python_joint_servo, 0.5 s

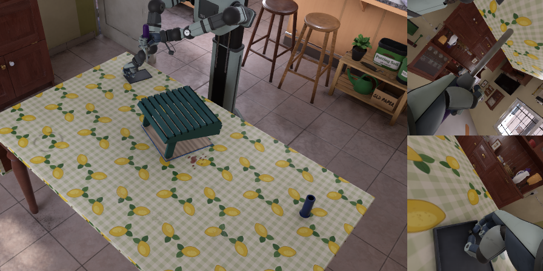R joints 98 -6 14 77 50 -8 67, 528 -246 1, 0 0 -100, 29 -96 0, 2, tips 14 29 90, 15 50 92, 5 37 63, -8 34 55. L joints 120 21 47 102 -11 34 -149, 640 -17 363, 100 0 -10, 1 100 7, 0, tips 30 -53 87, 17 -30 58, 5 -29 58, -8 -27 53. Torso joints 743. Base. Camera 1823 1338 1449, -58 -44 -69, -65 75 7
right.servo_j([1.703, -0.111, 0.240, 1.344, 0.871, -0.142, 1.176])
right.gripper.move(0.002)
right.move_thumb(0.014, 0.029, 0.090)
right.move_index(0.015, 0.050, 0.092)
right.move_middle(0.005, 0.037, 0.063)
right.move_ring(-0.008, 0.034, 0.055)
left.servo_j([2.098, 0.363, 0.819, 1.781, -0.200, 0.589, -2.596])
left.gripper.move(0.000)
left.move_thumb(0.030, -0.053, 0.087)
left.move_index(0.017, -0.030, 0.058)
left.move_middle(0.005, -0.029, 0.058)
left.move_ring(-0.008, -0.027, 0.053)
torso.move(0.743)
base.move(0.000, 0.000, 0.000)

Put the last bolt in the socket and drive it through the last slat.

right.servo_j([1.695, -0.112, 0.237, 1.334, 0.870, -0.143, 1.176])
right.gripper.move(0.000)
right.move_thumb(0.015, 0.034, 0.089)
right.move_index(0.016, 0.046, 0.090)
right.move_middle(0.005, 0.037, 0.060)
right.move_ring(-0.008, 0.034, 0.053)
left.servo_j([2.100, 0.364, 0.821, 1.781, -0.194, 0.585, -2.590])
left.move_thumb(0.029, -0.054, 0.086)
left.move_index(0.018, -0.038, 0.048)
left.move_middle(0.004, -0.038, 0.050)
left.move_ring(-0.008, -0.036, 0.044)
